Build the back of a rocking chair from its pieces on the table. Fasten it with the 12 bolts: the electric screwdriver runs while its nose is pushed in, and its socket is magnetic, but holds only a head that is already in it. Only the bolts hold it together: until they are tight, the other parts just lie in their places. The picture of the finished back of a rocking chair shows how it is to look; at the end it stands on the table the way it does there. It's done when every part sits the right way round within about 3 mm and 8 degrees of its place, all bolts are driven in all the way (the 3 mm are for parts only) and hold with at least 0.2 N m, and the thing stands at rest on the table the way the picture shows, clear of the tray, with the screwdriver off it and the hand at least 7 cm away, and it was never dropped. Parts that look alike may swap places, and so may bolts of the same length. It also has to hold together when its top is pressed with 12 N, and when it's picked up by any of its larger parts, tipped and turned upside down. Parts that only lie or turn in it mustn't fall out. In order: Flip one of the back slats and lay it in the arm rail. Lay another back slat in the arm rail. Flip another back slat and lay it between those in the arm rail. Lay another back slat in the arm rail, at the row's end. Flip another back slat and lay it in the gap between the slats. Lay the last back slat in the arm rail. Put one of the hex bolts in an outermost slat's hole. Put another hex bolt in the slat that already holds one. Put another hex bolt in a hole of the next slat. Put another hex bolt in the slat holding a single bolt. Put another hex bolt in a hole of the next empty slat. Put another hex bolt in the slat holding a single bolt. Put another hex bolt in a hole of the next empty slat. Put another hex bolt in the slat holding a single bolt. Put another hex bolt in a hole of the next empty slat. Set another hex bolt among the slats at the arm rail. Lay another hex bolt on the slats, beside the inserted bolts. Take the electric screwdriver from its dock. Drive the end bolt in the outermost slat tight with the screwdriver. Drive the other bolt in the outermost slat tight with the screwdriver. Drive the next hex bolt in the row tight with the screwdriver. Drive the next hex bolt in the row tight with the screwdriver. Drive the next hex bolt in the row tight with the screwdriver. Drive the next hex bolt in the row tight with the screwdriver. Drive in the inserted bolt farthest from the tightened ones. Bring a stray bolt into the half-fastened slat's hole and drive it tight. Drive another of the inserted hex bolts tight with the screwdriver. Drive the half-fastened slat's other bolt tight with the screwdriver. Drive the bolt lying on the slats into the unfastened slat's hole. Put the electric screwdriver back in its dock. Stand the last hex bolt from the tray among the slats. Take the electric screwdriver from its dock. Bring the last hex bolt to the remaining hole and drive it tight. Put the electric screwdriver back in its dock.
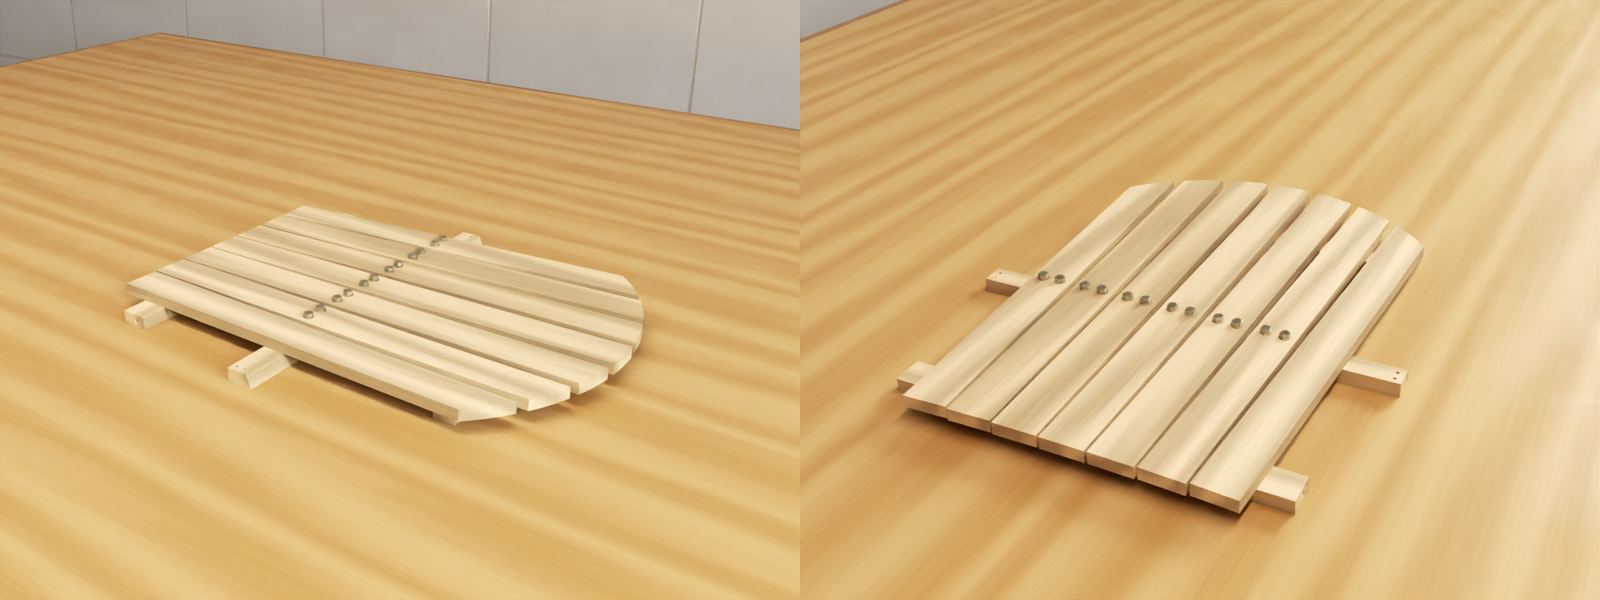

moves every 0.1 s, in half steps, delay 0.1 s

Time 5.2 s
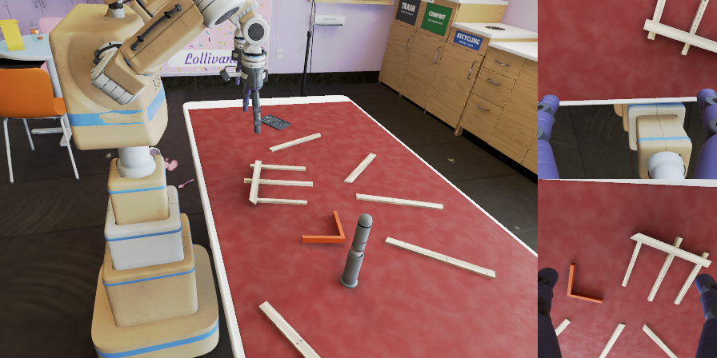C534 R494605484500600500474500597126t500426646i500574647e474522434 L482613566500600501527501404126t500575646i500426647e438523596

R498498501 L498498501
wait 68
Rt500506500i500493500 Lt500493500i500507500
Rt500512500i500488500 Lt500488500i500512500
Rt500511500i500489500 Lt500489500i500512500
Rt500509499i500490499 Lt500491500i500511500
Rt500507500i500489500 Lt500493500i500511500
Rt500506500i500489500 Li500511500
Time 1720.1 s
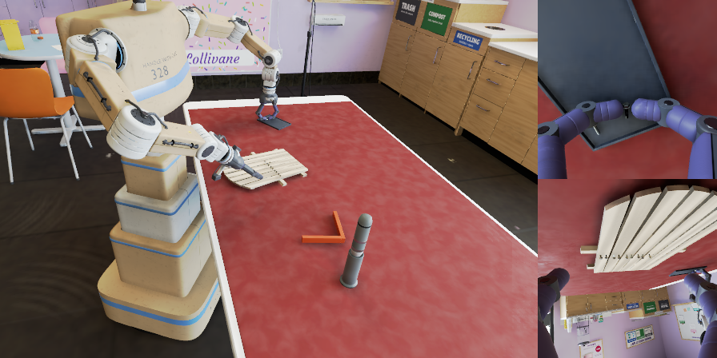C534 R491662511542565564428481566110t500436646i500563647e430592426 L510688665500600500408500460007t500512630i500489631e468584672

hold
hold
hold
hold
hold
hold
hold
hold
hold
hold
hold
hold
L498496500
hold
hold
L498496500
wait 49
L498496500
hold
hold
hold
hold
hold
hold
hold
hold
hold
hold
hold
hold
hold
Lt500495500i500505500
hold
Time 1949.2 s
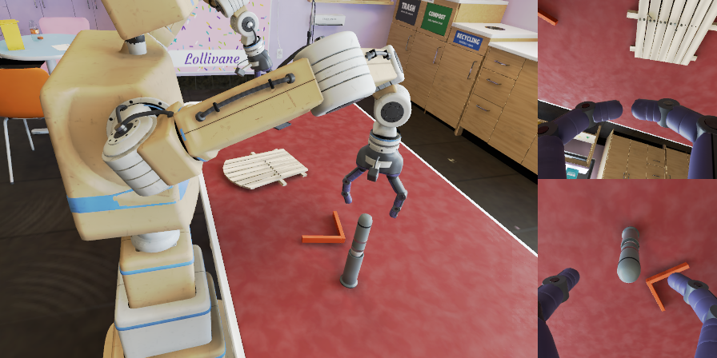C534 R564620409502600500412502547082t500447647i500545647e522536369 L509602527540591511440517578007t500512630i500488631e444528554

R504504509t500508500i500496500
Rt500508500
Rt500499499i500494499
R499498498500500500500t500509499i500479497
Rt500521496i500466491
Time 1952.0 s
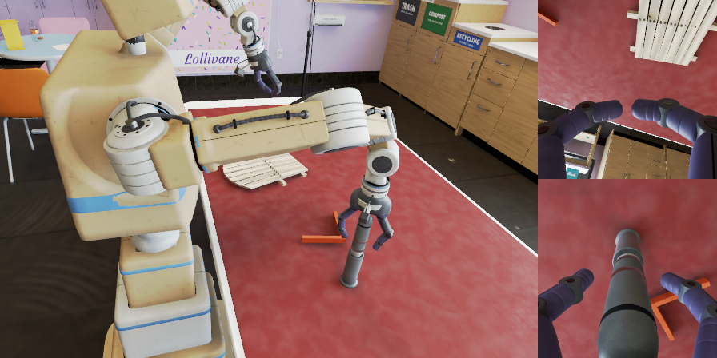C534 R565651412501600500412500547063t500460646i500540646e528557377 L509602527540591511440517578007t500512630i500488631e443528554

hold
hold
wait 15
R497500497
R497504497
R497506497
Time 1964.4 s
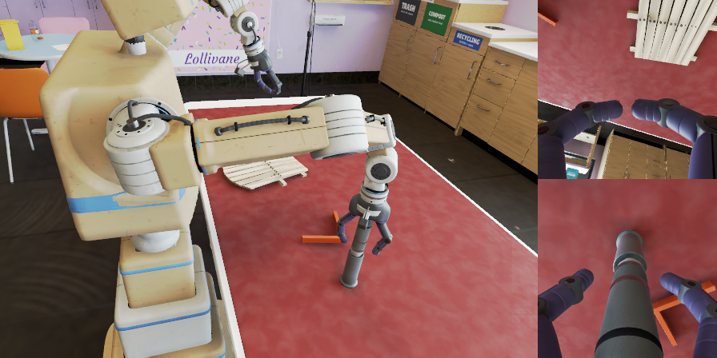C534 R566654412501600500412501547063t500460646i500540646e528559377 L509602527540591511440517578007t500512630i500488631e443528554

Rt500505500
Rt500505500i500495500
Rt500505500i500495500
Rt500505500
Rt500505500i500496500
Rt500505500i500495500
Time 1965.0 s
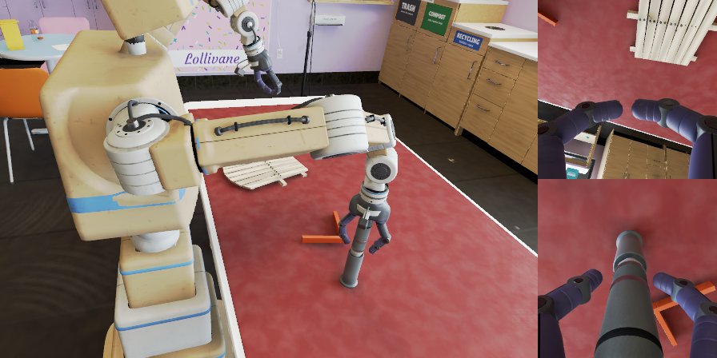C534 R566654412501600500412501547047t500469646i500532646e528559377 L509602527540591511440517578007t500512630i500488631e443528554

Rt500505500
Rt500505500i500496500
Rt500505500i500496500
Rt500505500i500496500
Rt500505500i500496500
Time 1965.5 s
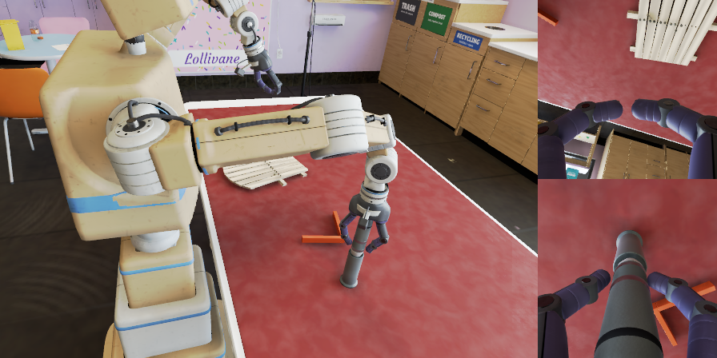C534 R566654412501600500412501547034t500476646i500526646e528559377 L509602527540591511440517578007t500512630i500488631e443528554

Rt500505500i500501500
Rt500506498i500492498
Rt500515494i500477492
Rt500524488i500463483
Rt500525487i500461481
Rt500526487i500461481
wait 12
Rt500513495i500479493
Rt500499500i500499500
Rt500498500i500502500
Rt500496500i500504500
Rt500488500i500510500
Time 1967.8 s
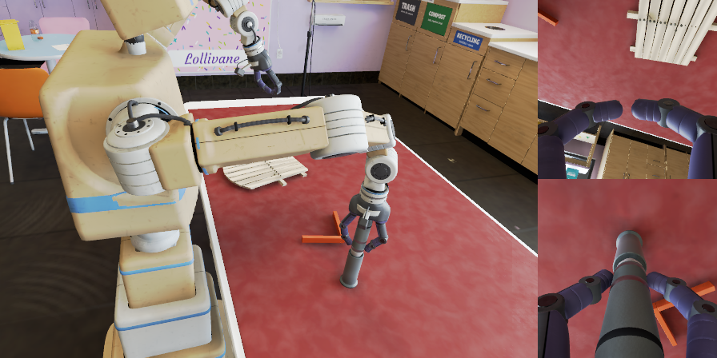C534 R566654412501600500412501547031t500478646i500526647e528559377 L509602527540591511440517578007t500512630i500488631e443528554

Rt500479500i500519500
Rt500484500i500513500
Ri500506500
hold
hold
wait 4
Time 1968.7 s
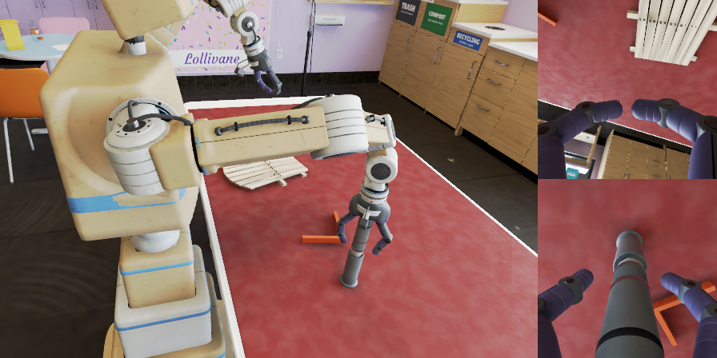C534 R566654412501600500412501547064t500459646i500540647e528559377 L509602527540591511440517578007t500512630i500488631e443528554

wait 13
Rt500505500i500495500
hold
Rt500505500i500495500
Rt500505500i500495500
Rt500505500i500495500
Rt500505500i500495500
Rt500505500i500495500
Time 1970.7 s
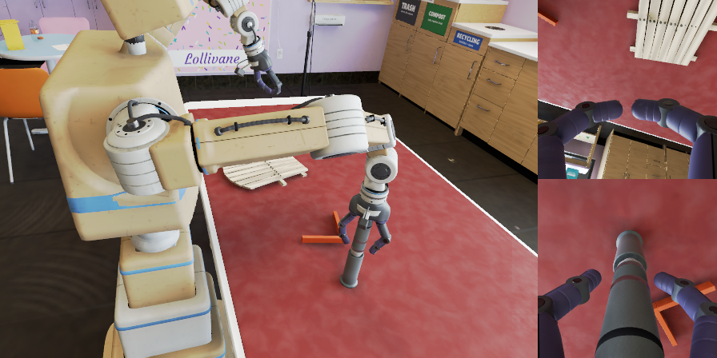C534 R566654412501600500412501547050t500467646i500533647e528559377 L509602527540591511440517578007t500512630i500488631e443528554

Rt500505500i500495500
Rt500505500i500495500
Rt500505500i500495500
Rt500505500i500495500
Rt500505500i500494500
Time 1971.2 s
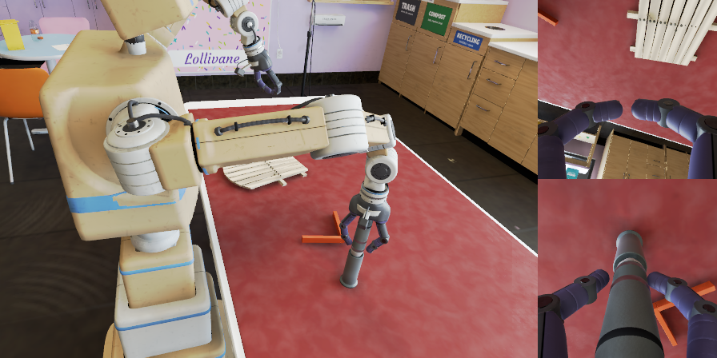C534 R566654412501600500412501547034t500475646i500526647e528559377 L509602527540591511440517578007t500512630i500488631e443528554

Rt500505500i500499500
Rt500505500
Rt500504498i500491497
Rt500513495i500475491
Rt500522489i500462482
Rt500525488i500460480
Rt500526488
Rt500525488i500461480
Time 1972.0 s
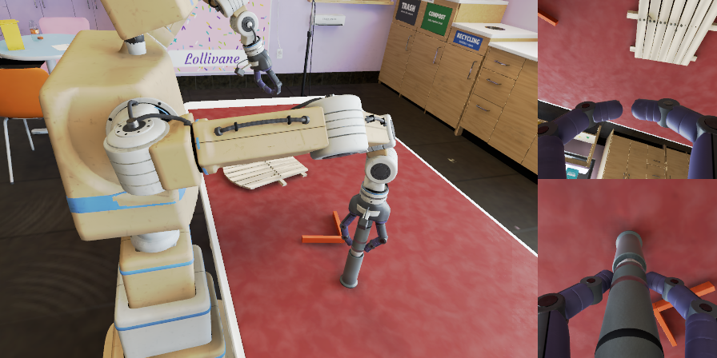C534 R566654412501600500412501547026t500481645i500523646e528560377 L509602527540591511440517578007t500512630i500488631e443528554

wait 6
R498492500
R499484498
R497468497
R497448497
R497432497
R495424495
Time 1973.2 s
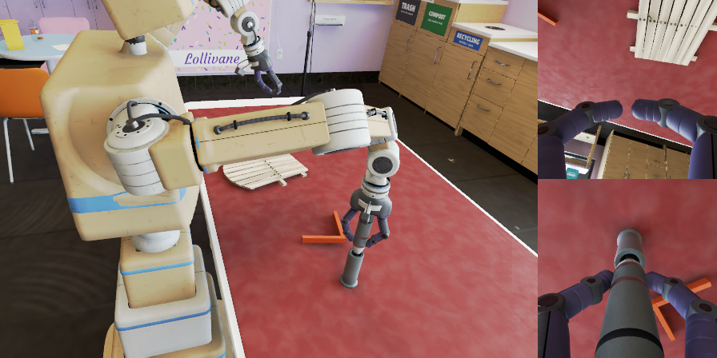C534 R566648412501600500412501547026t500481645i500523646e528556376 L509602527540591511440517578007t500512630i500488631e443528554

R495420495
R497420497
R496422501
R496426501
R498440501
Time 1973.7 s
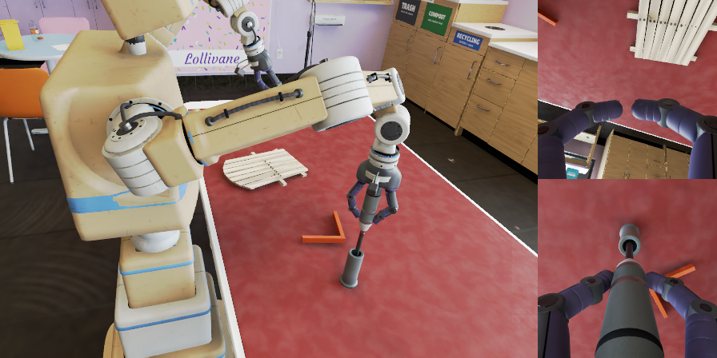C534 R566628412501600500412501547026t500481645i500523646e525544375 L509602527540591511440517578007t500512630i500488631e443528554

R498456500
R498472500
hold
R497494497
hold
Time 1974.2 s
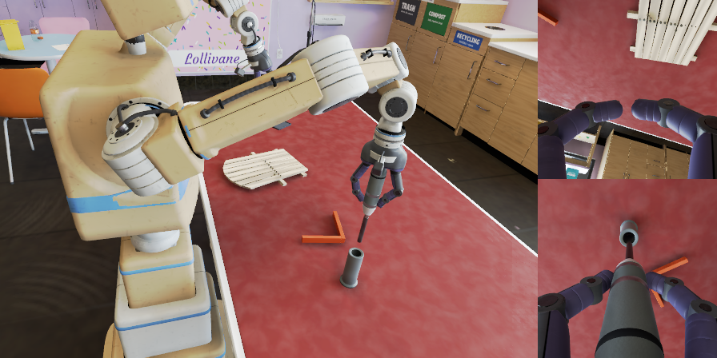C534 R566619412501600500412501547026t500481645i500523646e522539377 L509602527540591511440517578007t500512630i500488631e443528554

hold
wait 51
B500502501
B501510503
B501523507
B502537512
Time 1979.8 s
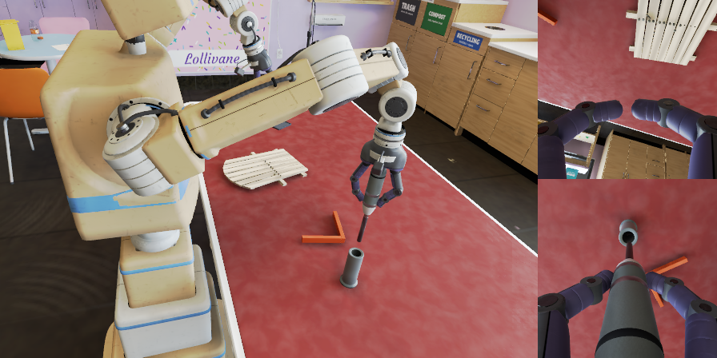C534 R566619414501600501411501546026t500481645i500523646e522539379 L509602528540591512440517578007t500512630i500488631e443528556

B502548516
B502557519
B503562521
B503563521
B502561521
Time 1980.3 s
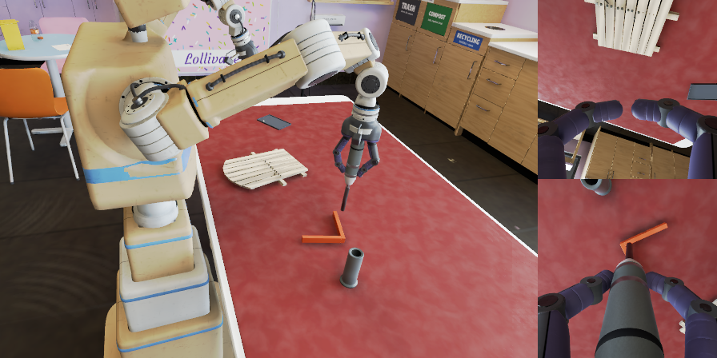C534 R560619448501600500409501541026t500481645i500523646e519539410 L496602558540591514435517574007t500512630i500488631e429529581

B502554519
B502546516
B502536512
B501522507
B501511503
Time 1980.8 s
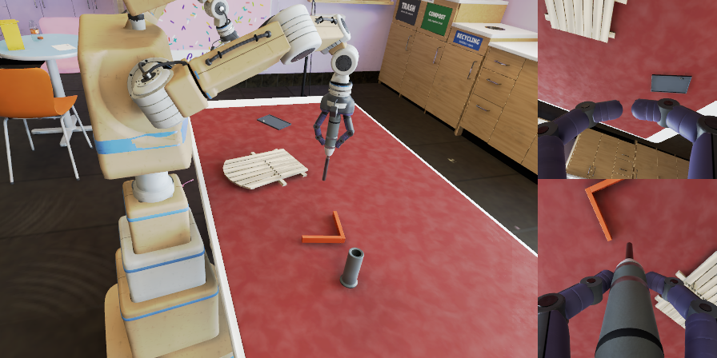C534 R552619482501600500406501535026t500481645i500523646e514539440 L481602588539591516431517570007t500512630i500488631e413528606

B502511503
B504521507
B506534511
B508546515
B510555519
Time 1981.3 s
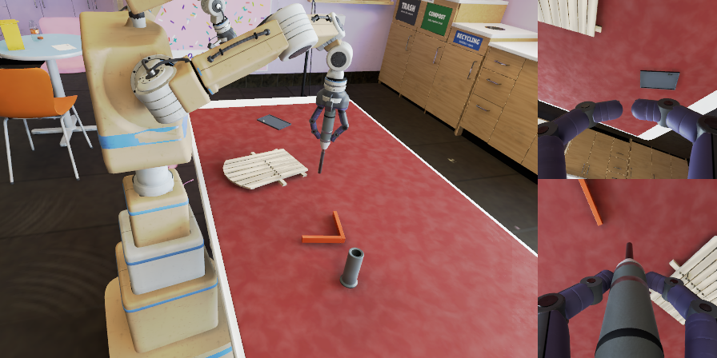C534 R550619494501600501406500533026t500481645i500523646e512539454 L477602598538591518429516569007t500512630i500488631e407529617

B511560520
B511562521
B511560520
B510553518
B508546516
